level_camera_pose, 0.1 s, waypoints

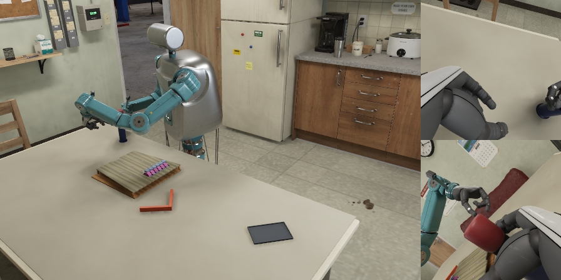R -514 755 1896, 58 -2 -81, -81 4 -58, 96, tips 15 -12 123, 21 105 124, 4 106 125. L -599 721 1731, 50 68 54, 85 -50 -15, 14, tips 15 -26 124, 15 -68 125, 7 -44 74. Base. Camera 899, -1 43 90, 100 3 0
R372689724558498419419504442096t500500500i500500500m500500500 L350680683550568554585450485014t500500500i500500500m500500500 B500500500

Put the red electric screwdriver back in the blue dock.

R365688732558498419419504442096 L350680683549568555585450485014i500501500
